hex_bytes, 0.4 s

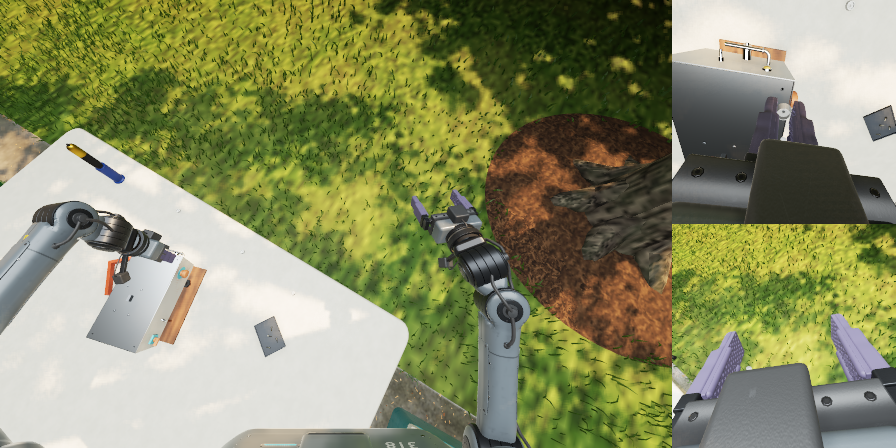R 249 577 289, -15 43 89, 99 0 17, 94. L -511 757 188, 1 100 -1, 96 -1 -27, 15. Base. Head 0 69. Camera 1760, 0 93 36, 100 0 0

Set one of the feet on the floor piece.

8008008008008008000008087E68ED800800800E87800800800800800
